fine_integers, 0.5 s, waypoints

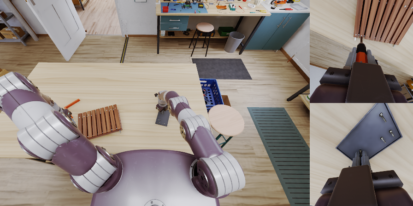R 551 -42 775, -1 0 -100, -71 71 1, 8. L 323 512 997, -1 -1 -100, 33 -94 0, 31. Base. Camera 14 5 1713, 55 1 -83, 2 -100 0
55051,-4175,77508,11973,-28992,-63,796,32260,51214,99661,30908,5222,-241,3067,0,0,0

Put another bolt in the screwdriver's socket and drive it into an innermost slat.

55076,-4188,77392,12096,-28931,-55,0,32255,51188,99780,30916,5204,-235,0,-5,-6,2
